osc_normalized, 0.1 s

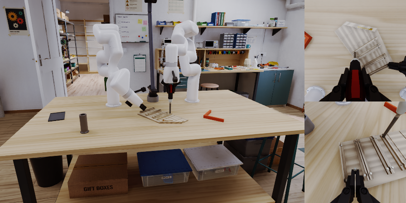R 317 -129 819, -25 66 -71, 94 34 -2, 2. L 371 51 947, 0 0 -100, 0 -100 0, 28. Camera 1562 -283 1245, -94 17 -30, 17 98 0

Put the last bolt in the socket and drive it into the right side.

[0.003, 0.007, -0.036, 0.004, -0.002, 0.004, 1.00, 0.000, 0.000, 0.000, 0.000, 0.000, 0.000, 1.00]
